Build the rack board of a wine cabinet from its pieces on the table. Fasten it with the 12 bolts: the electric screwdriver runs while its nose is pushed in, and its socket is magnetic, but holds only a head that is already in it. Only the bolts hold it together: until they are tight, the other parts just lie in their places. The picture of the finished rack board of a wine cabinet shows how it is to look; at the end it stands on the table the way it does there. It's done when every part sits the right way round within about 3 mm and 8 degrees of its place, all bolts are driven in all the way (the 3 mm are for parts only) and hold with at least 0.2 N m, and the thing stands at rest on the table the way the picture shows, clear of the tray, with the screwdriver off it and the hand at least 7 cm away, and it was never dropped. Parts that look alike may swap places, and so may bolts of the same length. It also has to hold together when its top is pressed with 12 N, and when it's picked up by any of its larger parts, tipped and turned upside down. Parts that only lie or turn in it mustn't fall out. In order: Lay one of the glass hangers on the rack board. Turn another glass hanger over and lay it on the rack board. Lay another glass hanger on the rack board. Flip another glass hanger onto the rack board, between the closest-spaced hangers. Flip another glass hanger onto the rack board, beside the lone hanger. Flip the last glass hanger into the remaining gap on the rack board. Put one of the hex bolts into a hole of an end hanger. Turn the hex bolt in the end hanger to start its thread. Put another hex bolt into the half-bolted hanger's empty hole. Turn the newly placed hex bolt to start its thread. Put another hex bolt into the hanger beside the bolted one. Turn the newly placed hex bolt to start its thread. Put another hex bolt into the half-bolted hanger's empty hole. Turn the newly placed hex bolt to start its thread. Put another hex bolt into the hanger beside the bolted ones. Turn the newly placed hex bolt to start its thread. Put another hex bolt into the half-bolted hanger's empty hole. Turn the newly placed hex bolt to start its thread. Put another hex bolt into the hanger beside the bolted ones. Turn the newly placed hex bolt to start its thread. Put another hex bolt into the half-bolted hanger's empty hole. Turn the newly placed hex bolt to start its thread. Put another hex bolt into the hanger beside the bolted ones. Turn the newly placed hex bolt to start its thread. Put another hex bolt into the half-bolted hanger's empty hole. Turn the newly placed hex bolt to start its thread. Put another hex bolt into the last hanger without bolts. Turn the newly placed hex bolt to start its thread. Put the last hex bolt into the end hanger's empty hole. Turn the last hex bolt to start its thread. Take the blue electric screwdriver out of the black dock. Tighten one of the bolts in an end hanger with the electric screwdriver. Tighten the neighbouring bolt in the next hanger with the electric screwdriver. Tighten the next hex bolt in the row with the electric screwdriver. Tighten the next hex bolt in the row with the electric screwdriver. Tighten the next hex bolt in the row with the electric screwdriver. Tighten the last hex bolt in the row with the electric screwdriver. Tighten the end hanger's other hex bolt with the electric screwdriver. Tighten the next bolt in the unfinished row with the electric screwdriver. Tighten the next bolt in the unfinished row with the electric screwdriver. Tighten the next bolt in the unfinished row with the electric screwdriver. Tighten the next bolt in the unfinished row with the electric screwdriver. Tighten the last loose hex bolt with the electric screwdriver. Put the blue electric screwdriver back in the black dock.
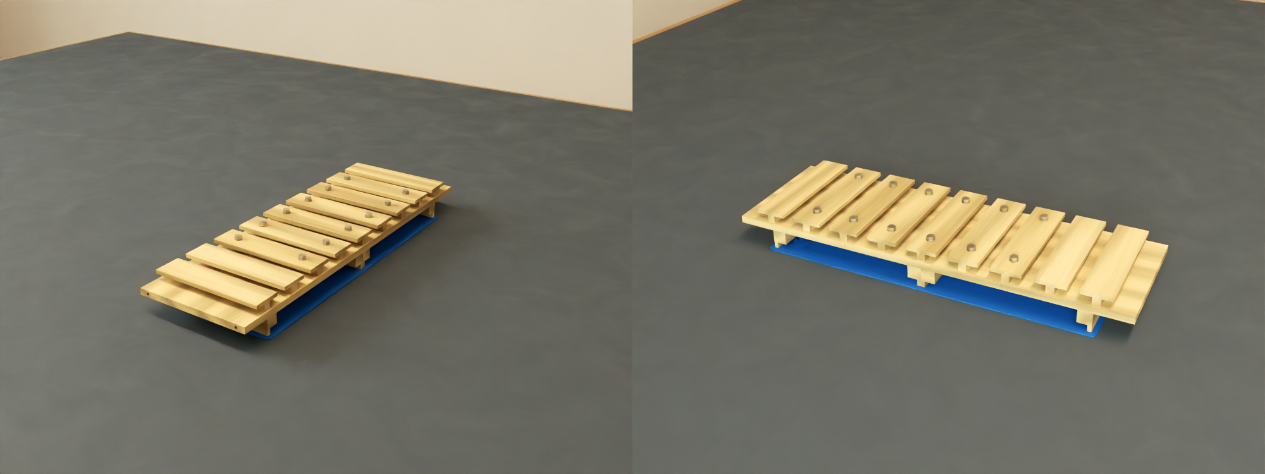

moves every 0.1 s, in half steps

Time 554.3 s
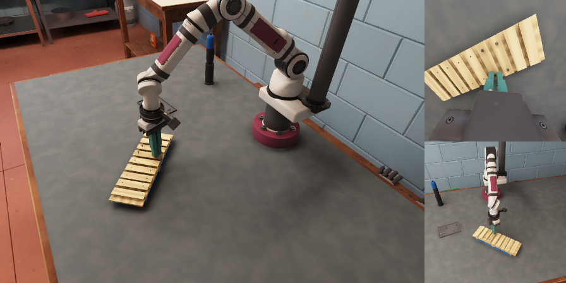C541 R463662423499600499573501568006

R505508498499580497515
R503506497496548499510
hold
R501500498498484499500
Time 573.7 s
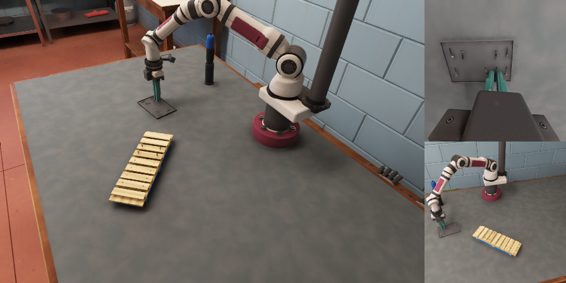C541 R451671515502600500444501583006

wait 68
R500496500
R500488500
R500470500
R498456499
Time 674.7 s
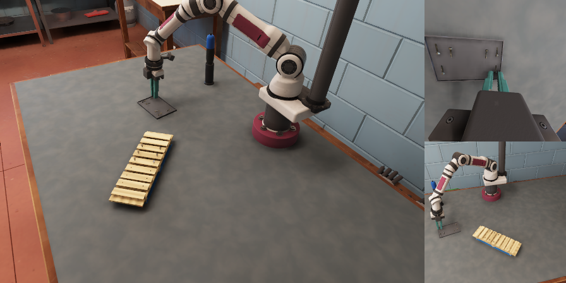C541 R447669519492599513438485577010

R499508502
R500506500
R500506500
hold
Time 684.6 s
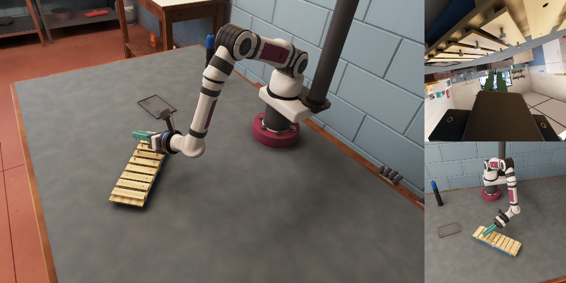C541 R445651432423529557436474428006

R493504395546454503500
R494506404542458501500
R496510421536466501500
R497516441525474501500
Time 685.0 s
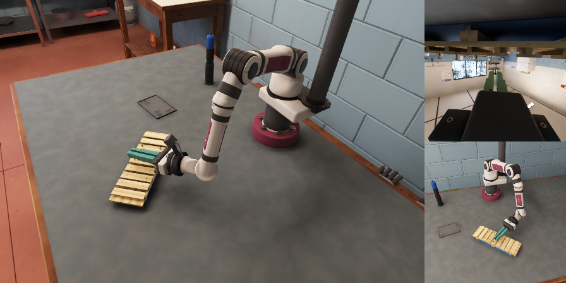C541 R445653413410514541458496409006

R498520465515484499500
R498520482509492499500
R498516495
R498512499
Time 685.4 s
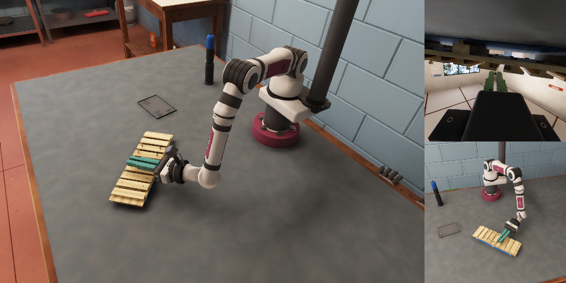C541 R444656409408512537463501407006

R499510502
R499506502
hold
hold
R500502500
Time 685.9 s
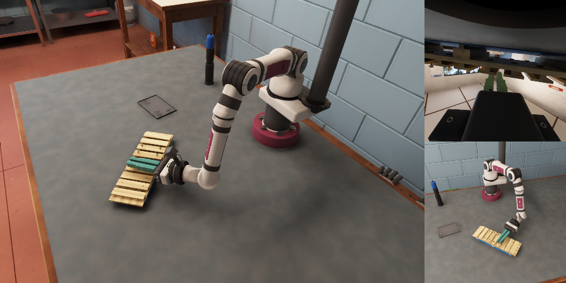C541 R444657409408512537463501407006

hold
R500500500
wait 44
R500502500
R500504500
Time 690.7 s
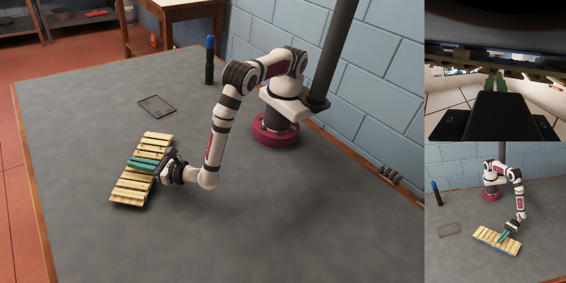C541 R444658409408512537463501407006

R501506498
hold
R500504500
hold
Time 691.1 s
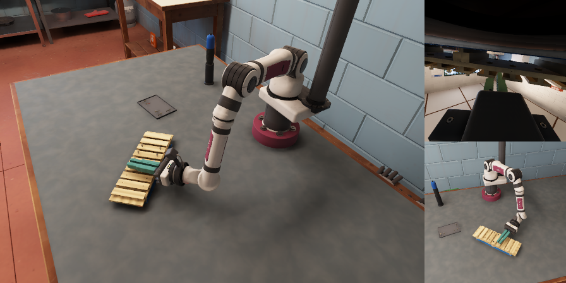C541 R444659409408512537463501407006

R500502500
R500502500
R500504500
R499504502
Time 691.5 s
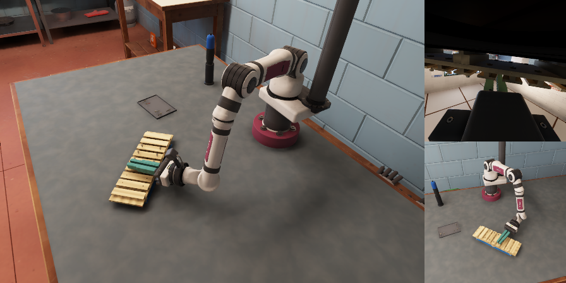C541 R444659409408512537463501407006

R499504502
R499504502
R500504500
R500504500
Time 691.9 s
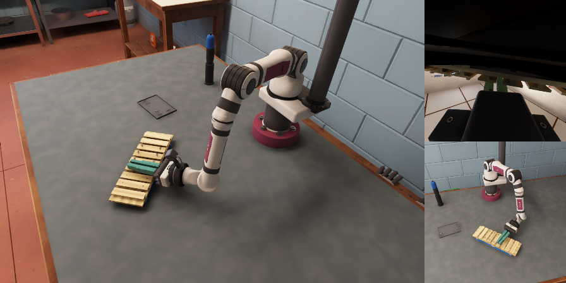C541 R444660410408512537463501407006

R500504500
R500504500
R500504500
R500504500
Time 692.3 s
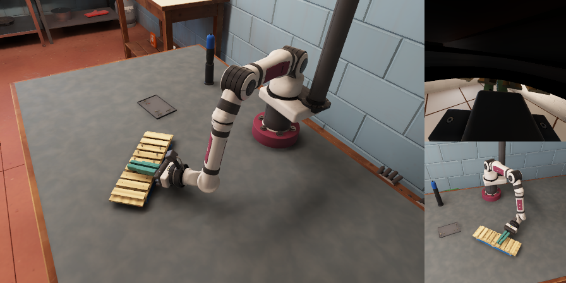C541 R444661409408512537463501407006

hold
R500502500
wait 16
R500500500
R500500500500500500515
R500500500500500500506
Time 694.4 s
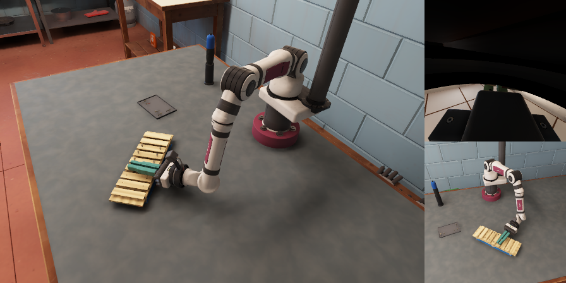C541 R444661410408512537463501407006

hold
hold
hold
hold
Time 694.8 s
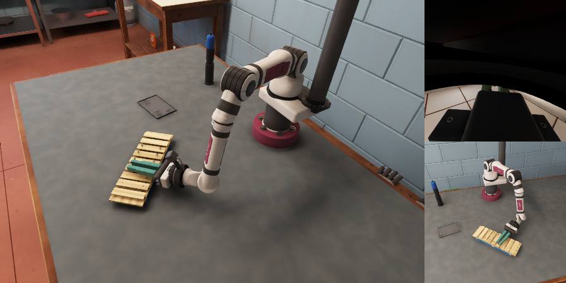C541 R444661410408512537463501407012

R500496500498500495500
R500490500493500484500
R499488502488500470500
R499492502483500459500
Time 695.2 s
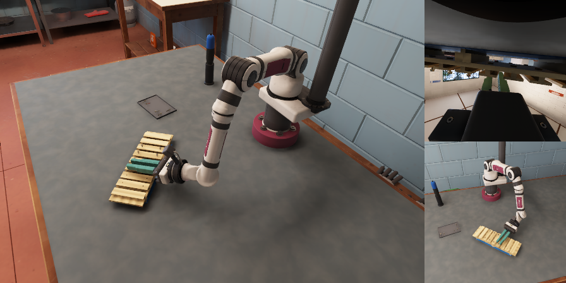C541 R444660410410523536463501407012

R499498502480502452500
R500502500478502445500
R500504500477502442506
R500504500476500439500
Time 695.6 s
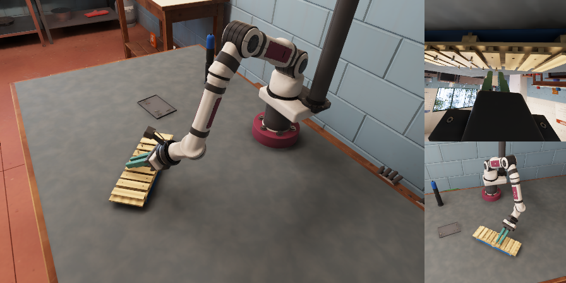C541 R444660410425559531463502407012

R500504500475500441500
R500502500476500446500
R500504500479502449500
R501506498479500449500
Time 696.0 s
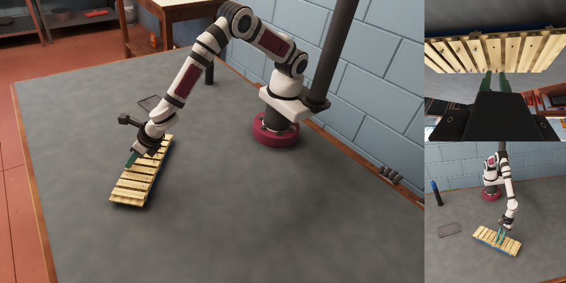C541 R444661410454587520463502407018

R501506498479500449500
R503506499477500448500
R503506497479500453500
R504506495483498461500
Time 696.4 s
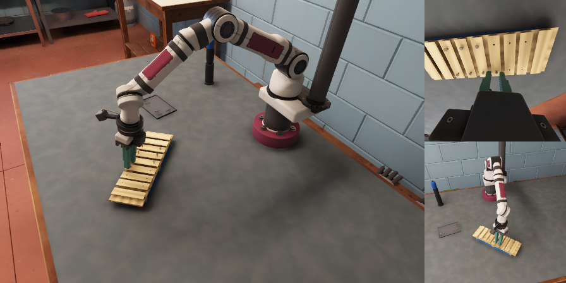C541 R444662410487599507463501407018

R503504497489498474500
R503502499494500487500
hold
hold
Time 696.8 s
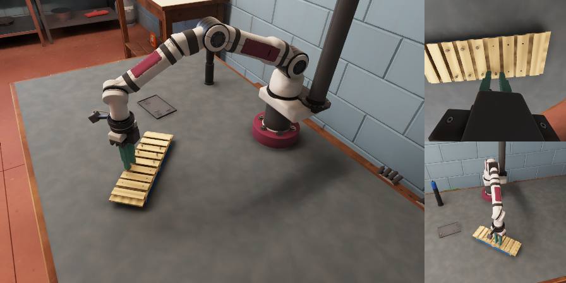C541 R445662409499600502463501407018

hold
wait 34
R500502500
R501504498500500500482
R501504498
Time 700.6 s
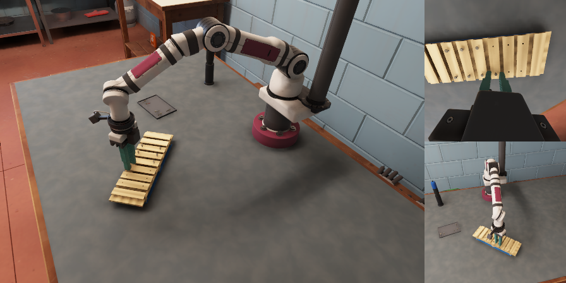C541 R445662409499600502463501407018

hold
hold
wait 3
R500502500
R500504500500502500500
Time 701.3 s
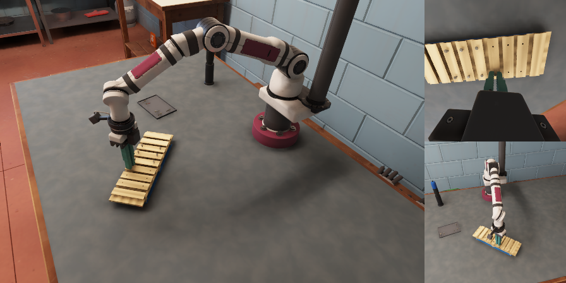C541 R445663409499600502463501407006

R500504500500520500500
R500504500500548500500
R500504500500576500500
R500504500500598500500
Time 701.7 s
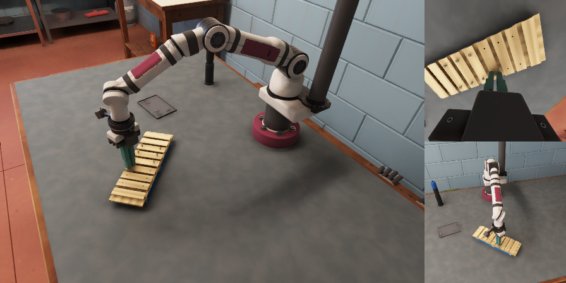C541 R445663409499600502431501428006

R500504500500608500500
R500504500500614500500
R500504500500614500500
R500504500500612500500
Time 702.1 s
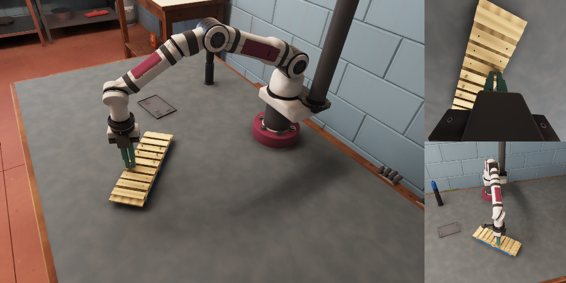C541 R445663410501600502400501499006

R500504500500612500500
R500506500500612500500
R500506500500614500500
R500506500500612500500
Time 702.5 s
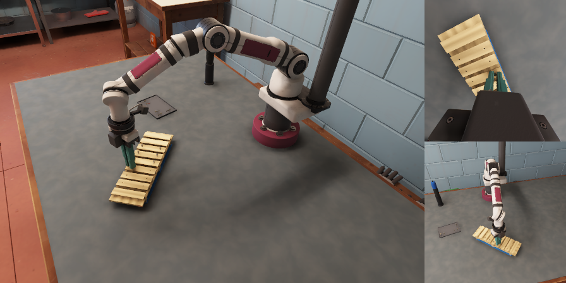C541 R445663410502600501429501570006

R500506500500612500500
R500506500500612500500
R500506500500614500500
R500506500500614500500
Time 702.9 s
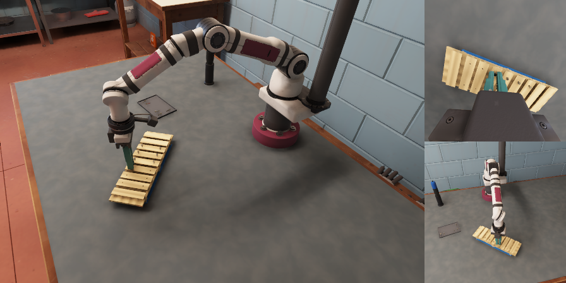C541 R445663410502600499500501600006

R499506502500612500500
R499506502500610500500
R499506502500598500500
R499506502500580500515
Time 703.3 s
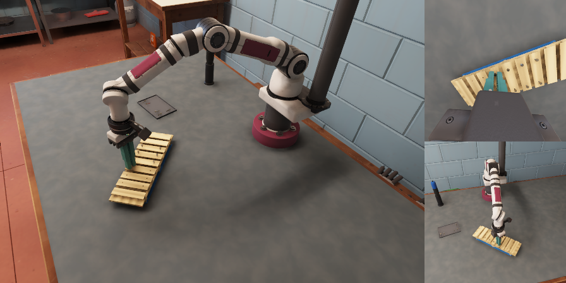C541 R445663410501600498566501575006

R499506502502550501510
R499504502
R500500500500484500500
R500498500500452500500
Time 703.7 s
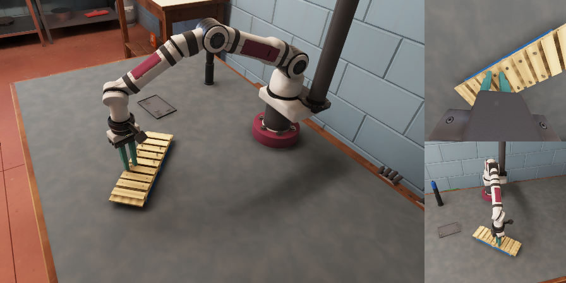C541 R445663410501600498571501571016

R500500500500422500500
R500500500500400500500
R500500500500388500500
R500500500500386500500
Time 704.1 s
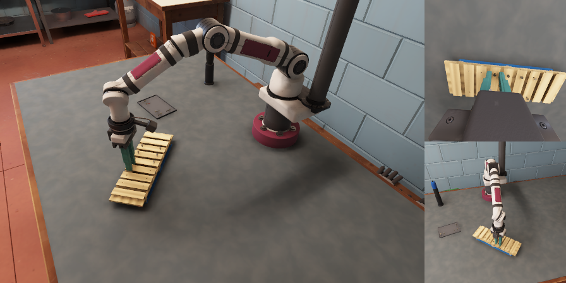C541 R445663410502600499508501600016

R500500500500386500500
R500500500500388500500
R500500500500400500500
R500500500500420500500
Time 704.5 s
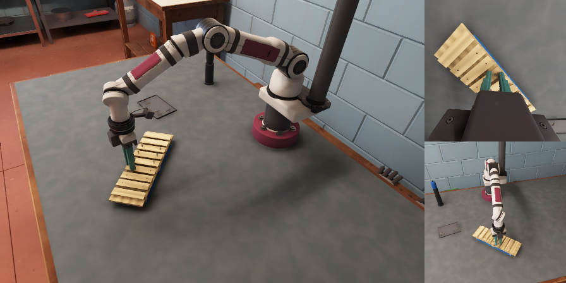C541 R445663410502600500438501579016

R500498500500450500500
R500498500500480500484
R500498500
hold
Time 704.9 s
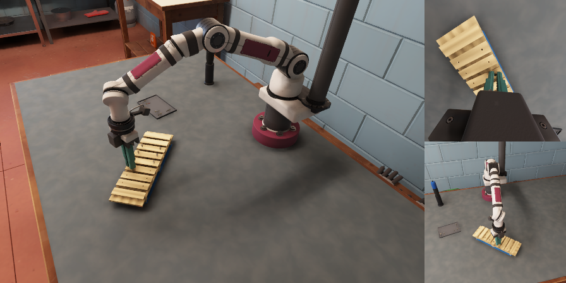C541 R445663410502600501427501569006

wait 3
R500502500
R500502500500520500500
R500502500500548500500
R500502500500578500500
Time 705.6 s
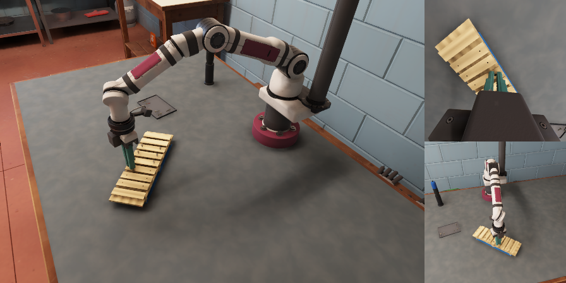C541 R445663410502600500439501579006

R500502500500598500500
R500502500500608500500
R499504502500612500500
R499504502500612500500
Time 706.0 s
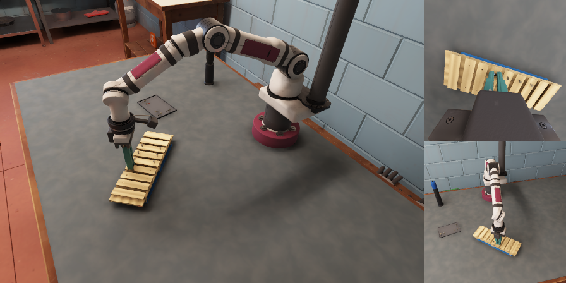C541 R445663410502600499508501600006

R499504502500612500500
R499504502500612500500
R499504502500612500500
R499504502502610501500
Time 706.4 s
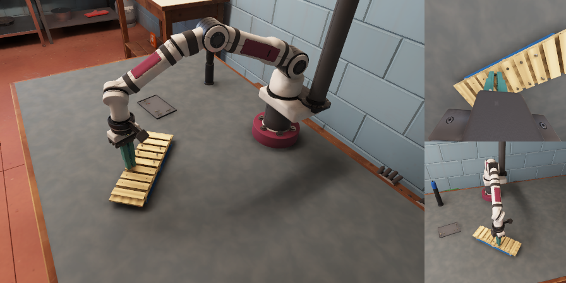C541 R445663410500600498576501565006

R500504500502612501500
R499504502500612500500
R499504502500610500500
R499504502500612500500
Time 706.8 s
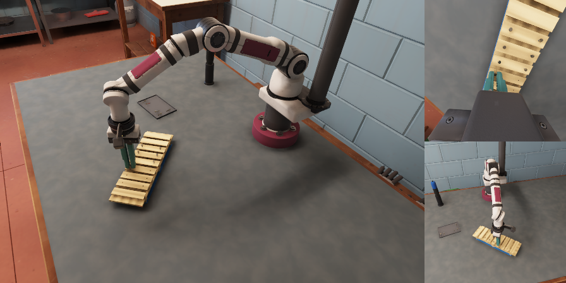C541 R446663410499600498600501491006

R499504502502612501500
R499504502500612500500
R500504500500610500500
R500504500500598500500
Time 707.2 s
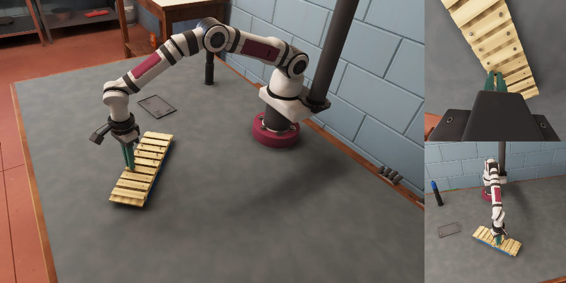C541 R446663409498600499564501423006

R500504500502580501514
R500502500500550500510
hold
hold
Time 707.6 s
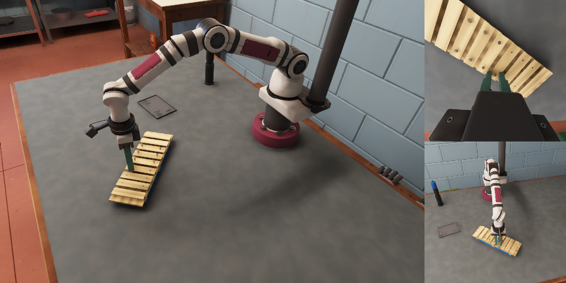C541 R445663409498600500530501405016

hold
hold
hold
hold
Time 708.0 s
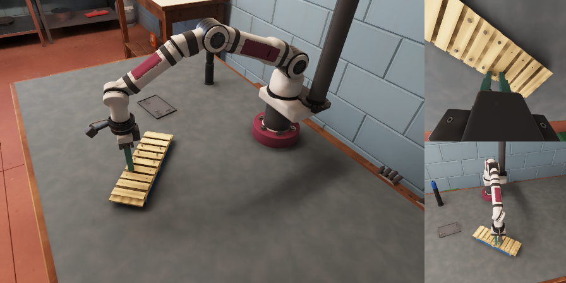C541 R445663409498600500530501405016

hold
hold
hold
hold
